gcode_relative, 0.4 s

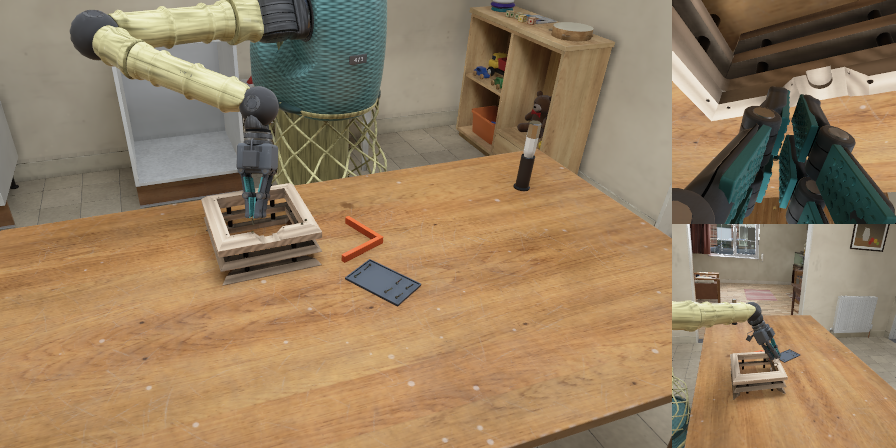R 667 -517 157, 43 -25 -87, 64 76 10, 6. Base. Camera 1705 -862 816, -74 39 -54, 46 89 1

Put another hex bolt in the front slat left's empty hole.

G91 G1 X-24.3 Y-24.3 Z-9.2 A-8.3 B-4.1 C2.1 S5.1
